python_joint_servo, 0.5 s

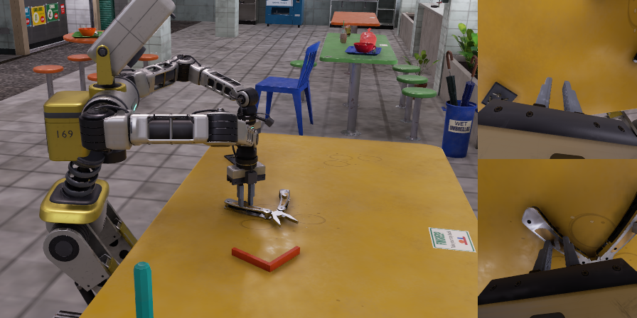R joints 92 5 -112 81 -85 68 -36, 438 24 38, 0 0 -100, 93 36 0, 22. L joints 101 54 -113 98 -85 76 2, 459 280 102, 0 0 -100, -64 -77 0, 22. Torso joints 358. Base. Camera 294 -1547 747, 7 94 -34, 100 -7 1
right.servo_j([1.598, 0.083, -1.963, 1.411, -1.481, 1.192, -0.629])
right.gripper.move(0.022)
left.servo_j([1.765, 0.941, -1.965, 1.702, -1.483, 1.324, 0.039])
left.gripper.move(0.022)
torso.move(0.358)
base.move(0.000, 0.000, 0.000)

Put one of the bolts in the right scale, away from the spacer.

right.servo_j([1.658, 0.103, -1.922, 1.448, -1.441, 1.245, -0.626])
